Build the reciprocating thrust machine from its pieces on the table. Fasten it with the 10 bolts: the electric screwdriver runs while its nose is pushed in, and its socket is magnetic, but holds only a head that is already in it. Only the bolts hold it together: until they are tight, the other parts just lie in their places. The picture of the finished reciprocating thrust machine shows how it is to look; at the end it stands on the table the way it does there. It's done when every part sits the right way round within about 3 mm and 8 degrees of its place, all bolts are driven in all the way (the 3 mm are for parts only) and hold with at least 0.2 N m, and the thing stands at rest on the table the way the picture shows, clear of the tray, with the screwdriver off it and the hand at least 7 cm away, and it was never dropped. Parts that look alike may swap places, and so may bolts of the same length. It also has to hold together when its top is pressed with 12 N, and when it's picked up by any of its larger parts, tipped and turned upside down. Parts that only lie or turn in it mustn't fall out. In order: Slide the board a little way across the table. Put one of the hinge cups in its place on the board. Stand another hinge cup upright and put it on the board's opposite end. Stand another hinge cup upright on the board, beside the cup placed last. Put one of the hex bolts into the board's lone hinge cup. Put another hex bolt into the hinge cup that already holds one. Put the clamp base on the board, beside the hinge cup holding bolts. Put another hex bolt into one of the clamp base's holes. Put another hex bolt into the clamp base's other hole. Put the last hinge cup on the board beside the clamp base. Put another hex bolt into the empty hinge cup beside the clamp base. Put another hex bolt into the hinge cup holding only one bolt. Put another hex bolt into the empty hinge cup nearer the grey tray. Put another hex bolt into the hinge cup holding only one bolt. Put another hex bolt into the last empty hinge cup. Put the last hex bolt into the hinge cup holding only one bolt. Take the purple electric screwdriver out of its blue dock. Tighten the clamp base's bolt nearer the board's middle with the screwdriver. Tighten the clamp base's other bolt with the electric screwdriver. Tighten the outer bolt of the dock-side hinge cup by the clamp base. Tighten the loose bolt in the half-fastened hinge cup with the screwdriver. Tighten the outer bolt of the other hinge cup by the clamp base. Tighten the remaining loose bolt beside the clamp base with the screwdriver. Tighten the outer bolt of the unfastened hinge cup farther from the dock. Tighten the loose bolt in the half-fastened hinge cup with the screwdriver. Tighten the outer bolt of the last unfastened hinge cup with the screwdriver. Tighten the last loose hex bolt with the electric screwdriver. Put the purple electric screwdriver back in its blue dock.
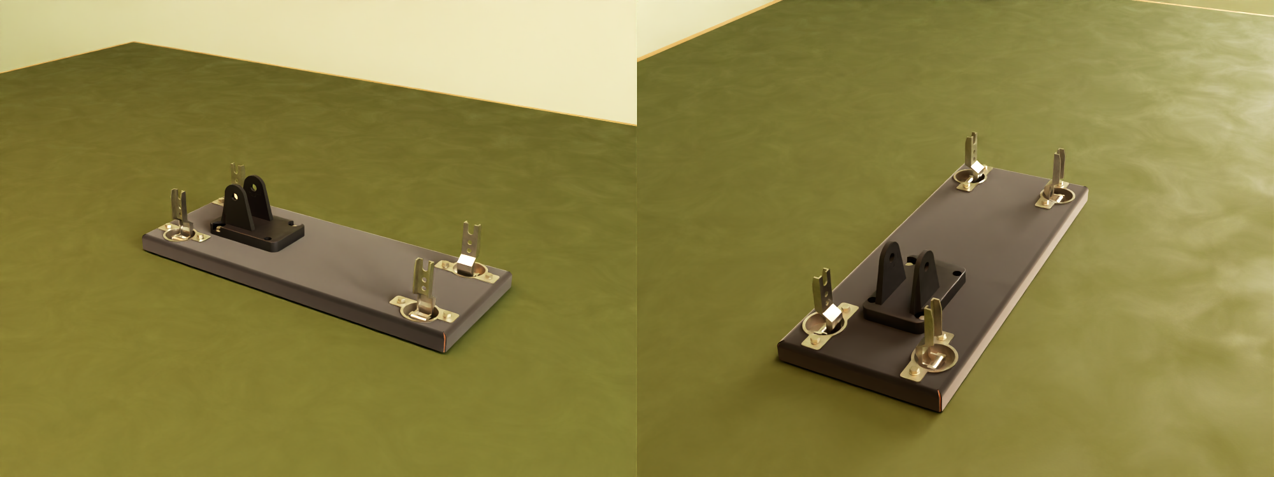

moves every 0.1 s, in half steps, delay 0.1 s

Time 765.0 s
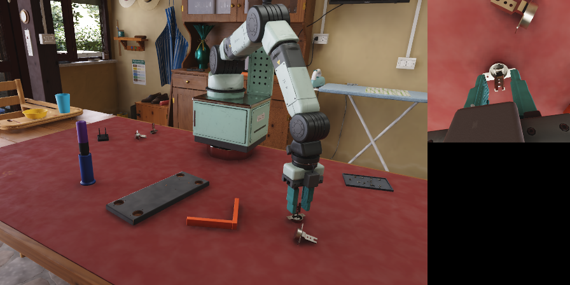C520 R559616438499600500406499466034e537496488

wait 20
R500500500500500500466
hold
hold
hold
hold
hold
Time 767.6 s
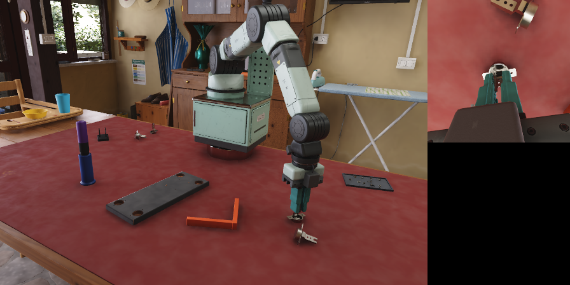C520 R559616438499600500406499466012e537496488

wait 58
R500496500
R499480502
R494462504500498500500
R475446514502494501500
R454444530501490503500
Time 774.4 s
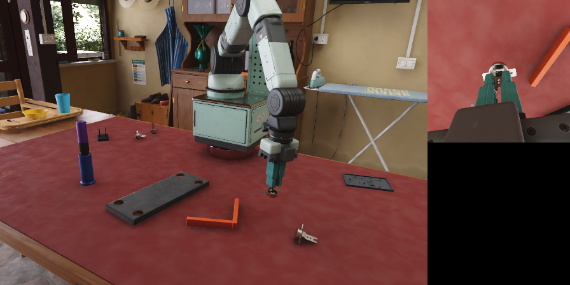C520 R541602450495600501412496453012e527478495

R414486557506480507500
R411486558508480507500
R416488558509480505500
R413488561509480505500
R413488561509482504500
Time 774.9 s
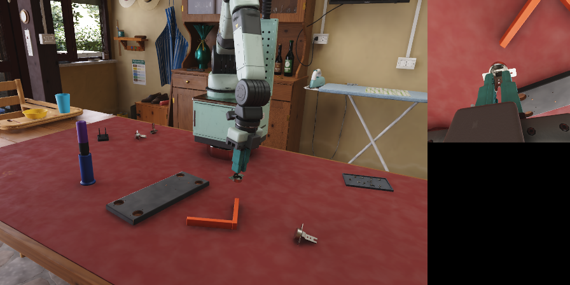C520 R515598467489599506424495435012e514467502

R413488559509482504500
R422492554509482504500
R436502544510484502500
R453516533508488501500
R471532519
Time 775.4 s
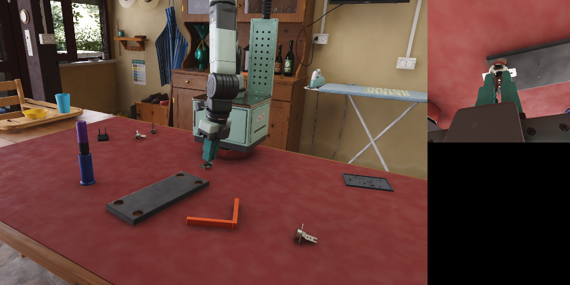C520 R495597481485598512435500424012e503465506

R486542510502498501500
R494540504
R499530502
R500520500
R499512497
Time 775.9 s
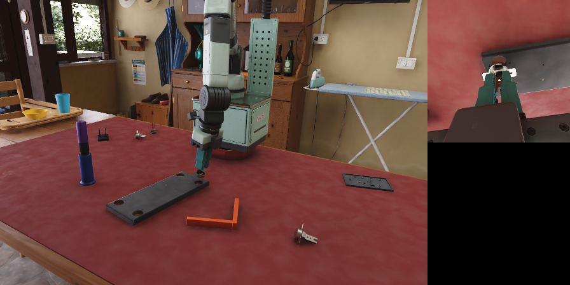C520 R492606483485598513437501423012e504471500

R500506500
R500504500
hold
hold
hold
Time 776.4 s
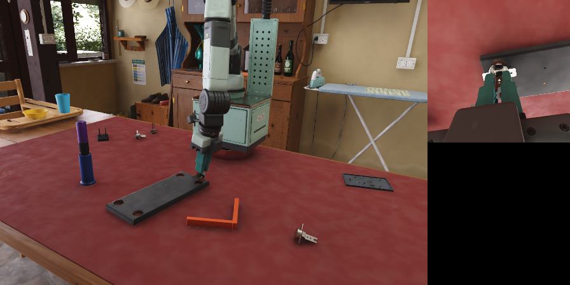C520 R492608483485598513436500423012e504472499

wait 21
R499500502
R497502503
R496506505
R494508504
R494508504
R497506503
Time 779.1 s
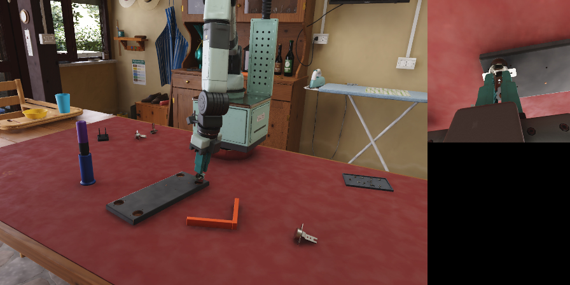C520 R491609484485598513436500423012e504473499

R497506501
R497508501
R499508502
R500506500
R501504498
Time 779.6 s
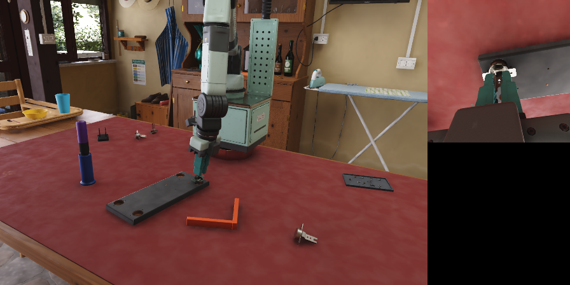C520 R491611485485598513436500423012e504474497

R501504498
R503504499498500499500
R503502499495500496500
R503500499494500493500
R500500500493500491500
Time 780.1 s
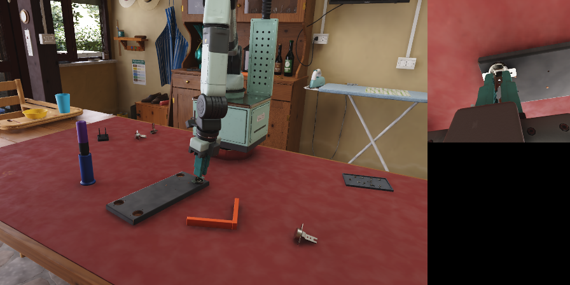C520 R491612484486598511436500423012e504475497

R499500502492500488500
R499502504489500485500
R497502501488500487500
R497502503490500488500
R497504503493500491500
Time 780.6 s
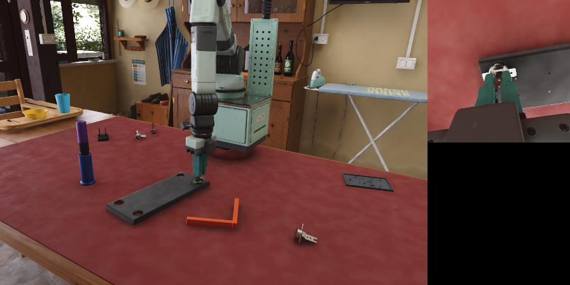C520 R491612484497600502436499423012e495473500

R497506503
R499506502
R499506502
R497506501500500500500
R497506501
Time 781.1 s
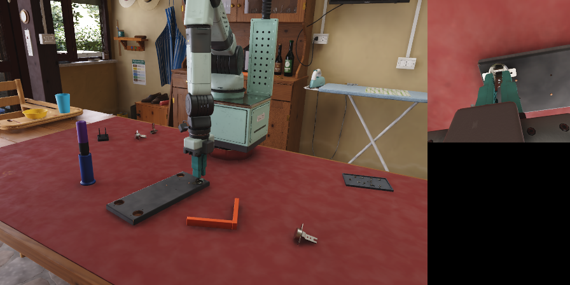C520 R490613485501600499436499423012e491474500

hold
R500504500
hold
hold
hold
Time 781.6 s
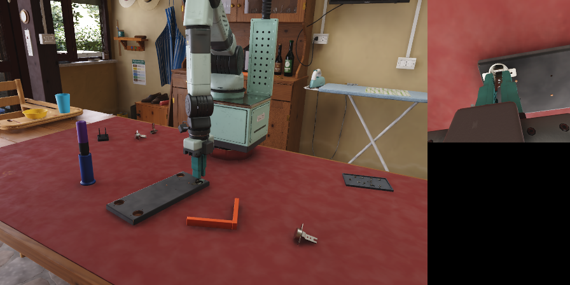C520 R490614485501600499436500423012e490475500

hold
hold
hold
hold
R500504500500500500514
R500504500500500500510
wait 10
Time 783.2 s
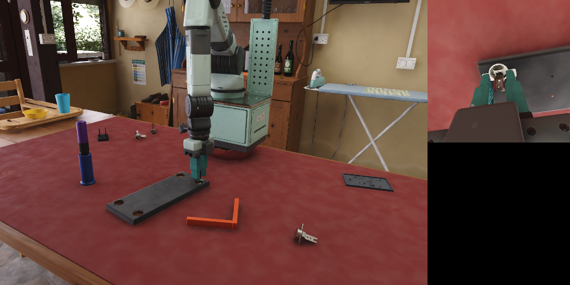C520 R490614485501600499436500423022e491475500

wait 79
R500498500
R500482500
R500466500
R507456494500506500500
R514456486500516500500
R531468469500534500500
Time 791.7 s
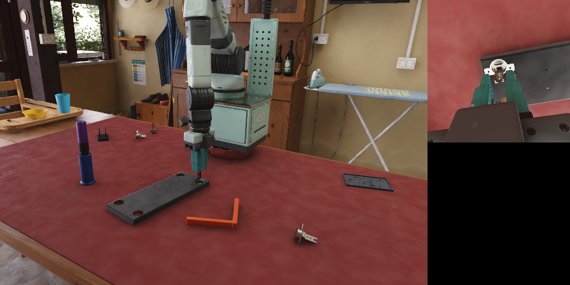C520 R491607484500600499434500425022e490470504

R546486451501552498503
R556496442501564498500
R557500440501568498495
R560500439500568500500
R559500441502568501500
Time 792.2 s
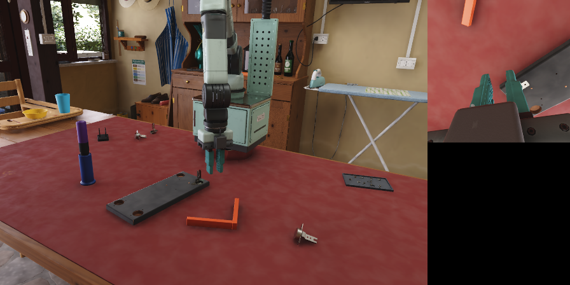C520 R505604469500600499403500474020e503470501

R559498441502568501500
R557498440500568500500
R557500440500568500500
R558500439500568500500
R558500439500568500500
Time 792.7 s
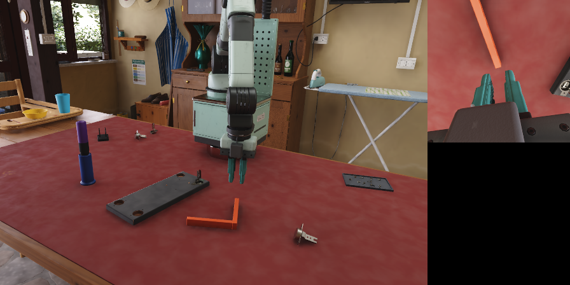C520 R521604453500600501407500537020e520476496

R560500439498568499500
R560500439498568499500
R560498439500568500500
R560498439500568500500
R558500439500566500500
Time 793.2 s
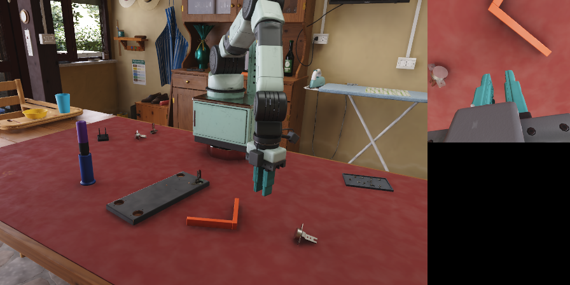C520 R537603436500600501448499585020e537486493

R558500439500568500500
R559498441500568500500
R559498441498568499500
R554498443498562499500
R541500456500550500500
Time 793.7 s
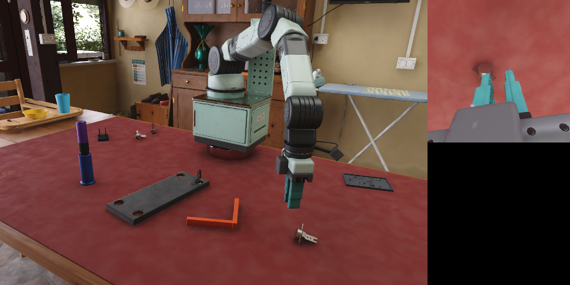C520 R551603422500600501500499600020e547498490

R531502469500536500500
R519502479498524499500
R511500487498514499500
R505500491500508500500
R504500495500506500500
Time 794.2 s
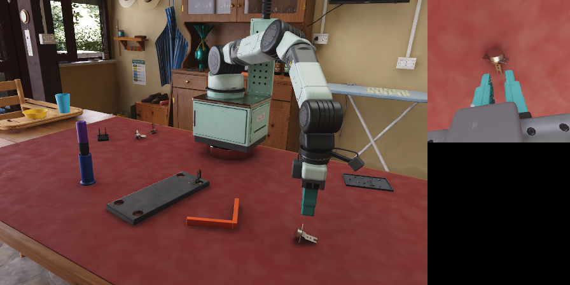C520 R557603415500600501526499597020e549509488

hold
R501500498
hold
hold
hold
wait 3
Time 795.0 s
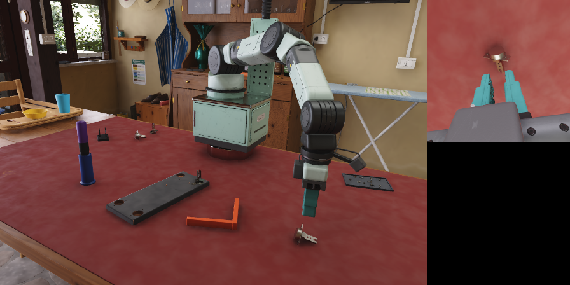C520 R557603415500600501528499596020e549510488

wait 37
R502504501500500500504
R506520500500496500500
R509538499500494500500
R511554498499494502500
R510556497499494502500
R507548498
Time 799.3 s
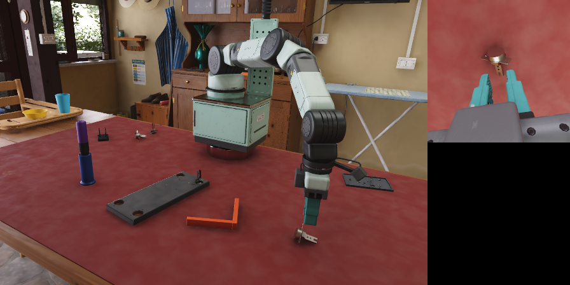C520 R559610415500600501525499597024e550516487

R503532499
R501522498
R501514498
R500508500
hold
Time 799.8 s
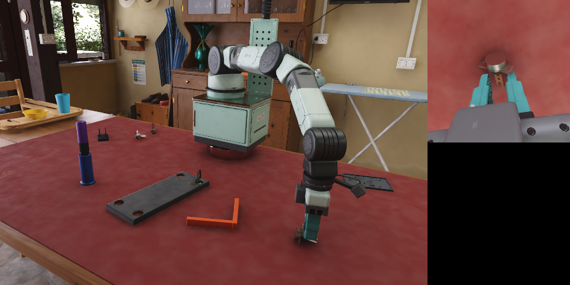C520 R560619414499600501523499597024e549523486

hold
R500500500
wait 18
R500504500
R499506502
R499510502499502497500
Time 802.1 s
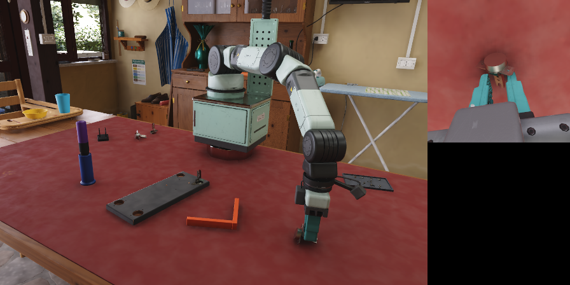C520 R560620414499600501523499597024e549524486

R502510501
R500510500500500500500
R500508500
R500508500
R500508500
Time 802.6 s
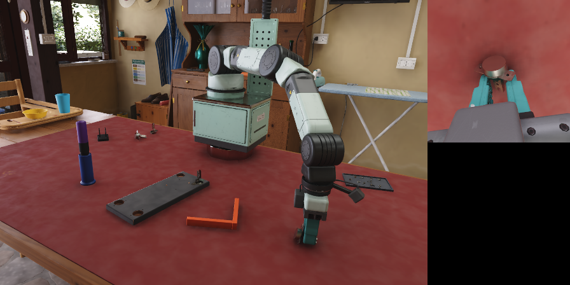C520 R560622415500600500524499597024e549525486

R500506500
R501504498
hold
hold
hold
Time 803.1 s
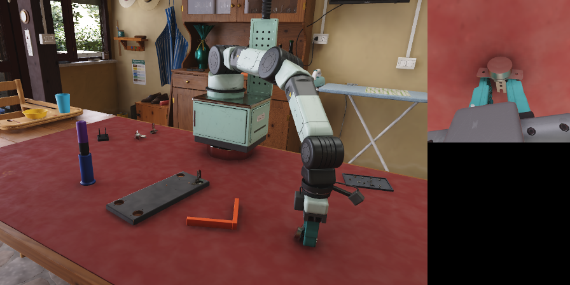C520 R560623414500600500524500597024e549527486

hold
hold
hold
hold
hold
hold
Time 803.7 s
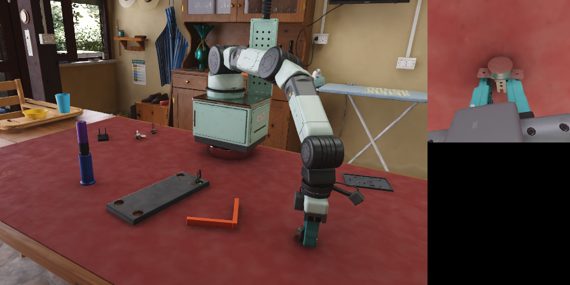C520 R560623414500600500524500597024e549526486

hold
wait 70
R500486500
R500470500
R500452500
R497442501
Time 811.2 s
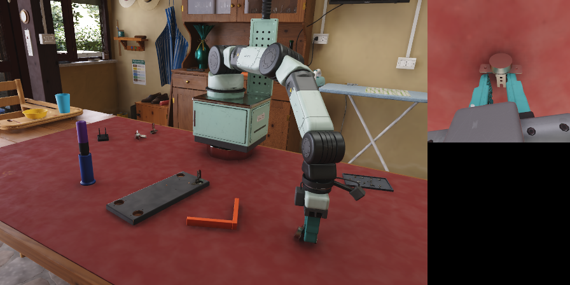C520 R560619414500600500524500597024e549524486

R497440503500506500500
R495446507500514500500
R495458507500516500500
R496470505500512500496
R497484503502508501500
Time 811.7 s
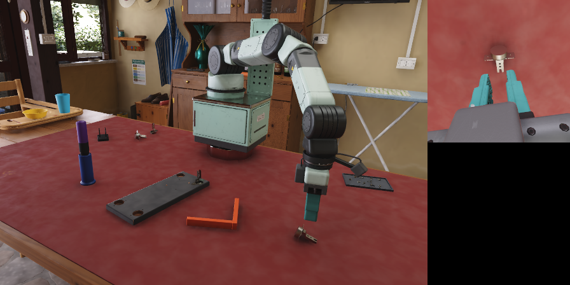C520 R559606416500600500532500595024e550511488

R497490501502506501500
R497494501500504500500
R499496502500502500500
R500498500
hold
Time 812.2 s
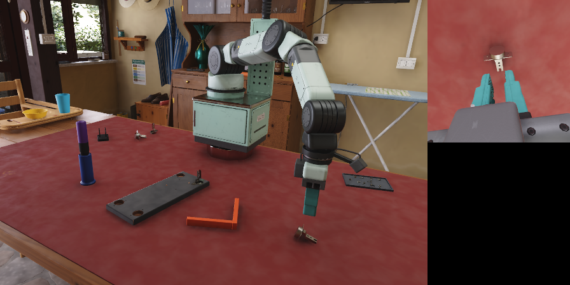C520 R559603416500600501536499593020e551509489

hold
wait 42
R502504501500502500504
R504520500500504500500
R508538497500504500500
R508554497500506500500
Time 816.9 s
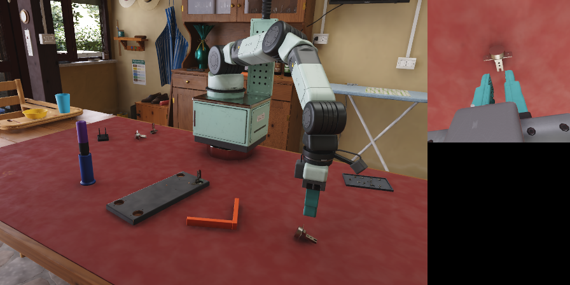C520 R559605416500600501537499593021e551510489

R510556497
R507546498498504499500
R503532499
R501520498500500500500
R501512498
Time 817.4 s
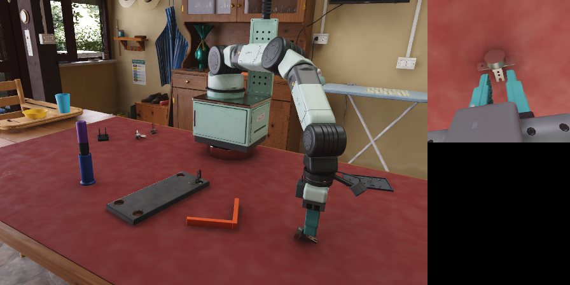C520 R561618415500600500541500591024e551521487

R500508500
hold
hold
R500500500
hold
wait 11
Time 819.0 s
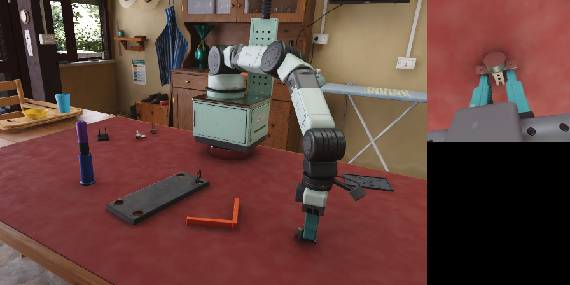C520 R561619415500600500540500591024e551522487

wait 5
R500502500
R498504499
R498506499
R500510500
R502512501
R500510500
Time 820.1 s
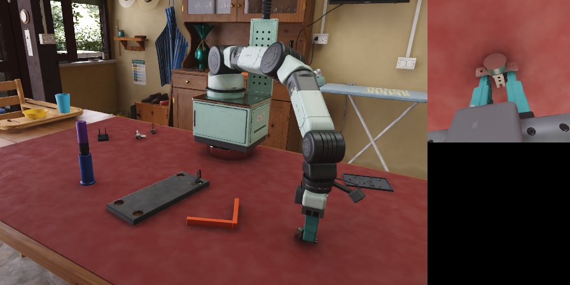C520 R561621415500600500540500591024e550523486

R500508500
R500508500
R500508500
hold
R500502500
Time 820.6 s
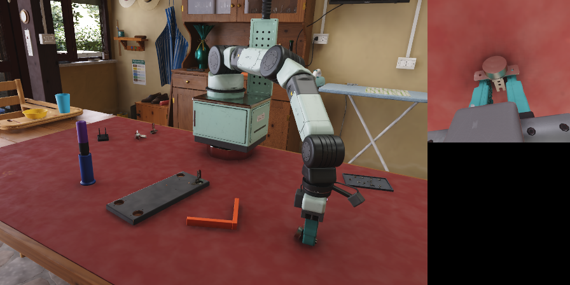C520 R561623415500600500540500591024e550525486

R500502500
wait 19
R500500500500500500476
hold
hold
hold
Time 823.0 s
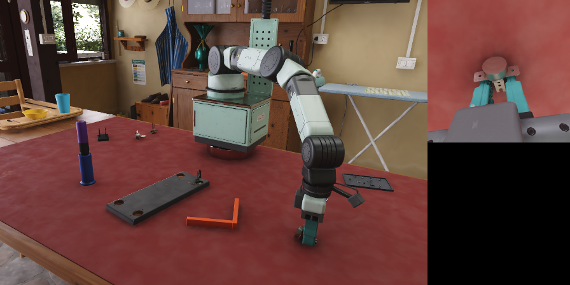C520 R561623415500600500540500591015e550526486

hold
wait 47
R497488501
R493474502
R476466508
R451472518
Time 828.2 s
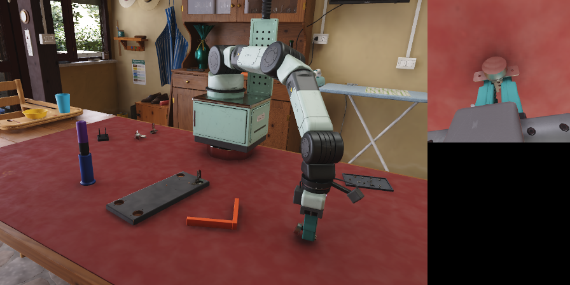C520 R558619416500600500540500591012e550520487

R435478520
R435486520
R451502516
R465516512
R483524506
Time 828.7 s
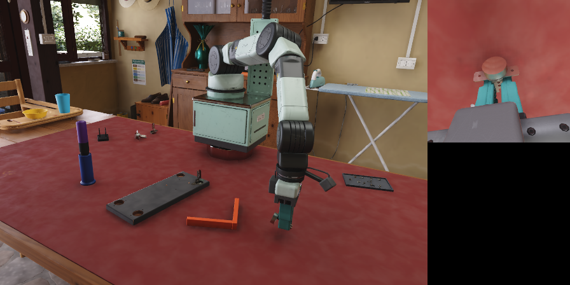C520 R545617420500600500540500591012e546510487

R495522502
R500516500
R500510500
R500508500
R500506500
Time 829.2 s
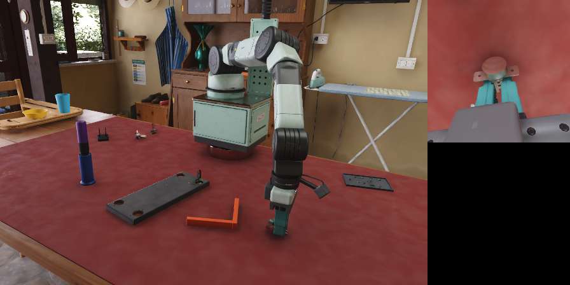C520 R543622421500600500540500591012e545513486

hold
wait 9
R500502500
R500504500
R500504500
R500504500
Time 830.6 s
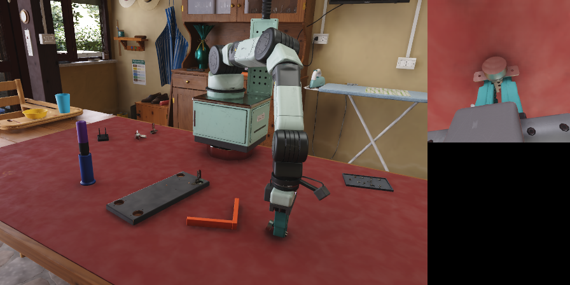C520 R543623421500600500540500591012e545514485

R500504500
R500504500
hold
R500504500
hold
R500500500
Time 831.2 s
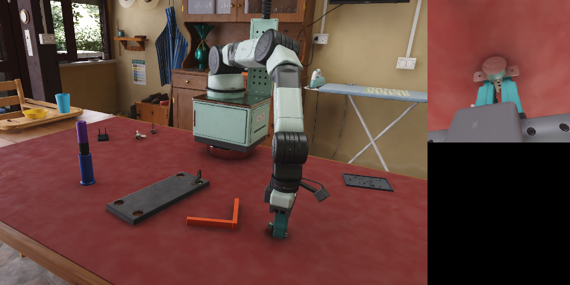C520 R543623421500600500540500591012e545515485

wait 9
R500500500500500500518
hold
hold
hold
hold
hold
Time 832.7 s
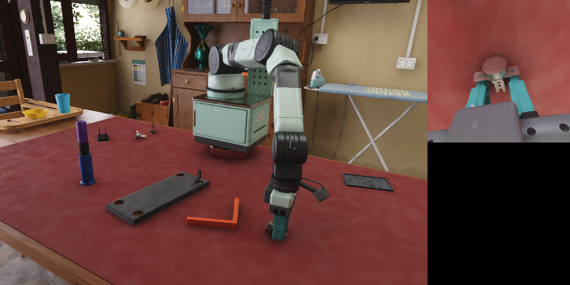C520 R543623421500600500540500591030e545515485

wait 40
R500498500
R498486499
R498470499
R498452499
R497440501
R496436500
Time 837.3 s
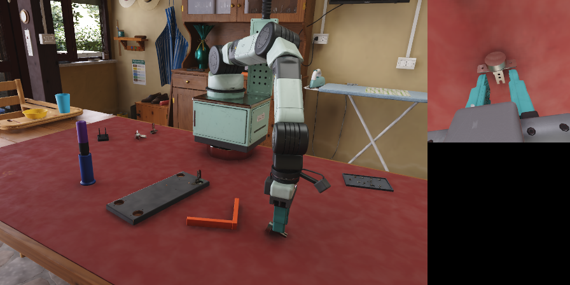C520 R543614421500600500540500591030e545507487

R495446502500500500490
R495460502
R495474502
R497486503
R497490503
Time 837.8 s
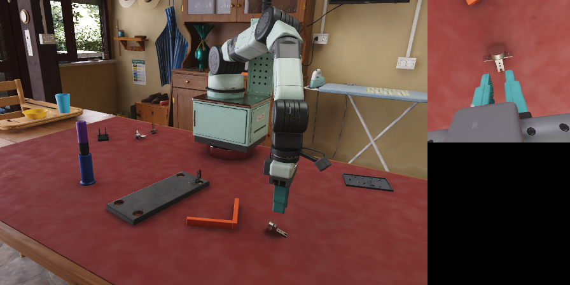C520 R542605421500600500540500591020e544500489

R497492501
hold
R500498500
hold
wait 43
R503504499502500505500
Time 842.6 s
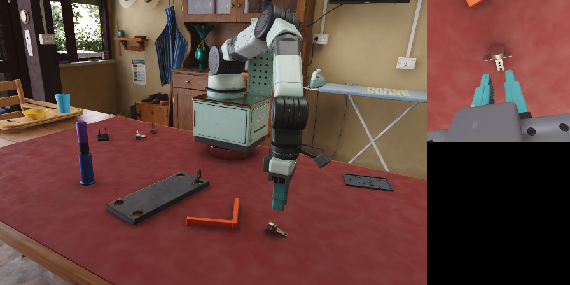C520 R541603422500600500540500591020e544499489

R505516498509500516500
R510528495513500528500
R514538492517500541500
R513540494516500542500
R507538498513500533500
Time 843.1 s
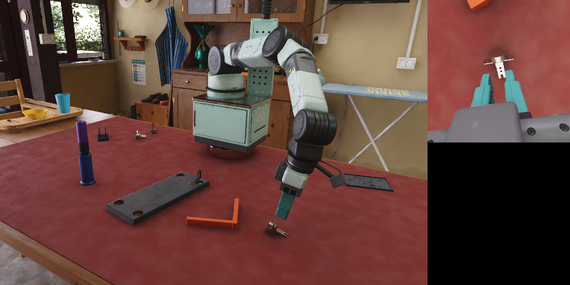C520 R544610420474596512540500591020e552520488

R500532500508500518500
R495530502503500508500
R492524503
R494516504
R497510501
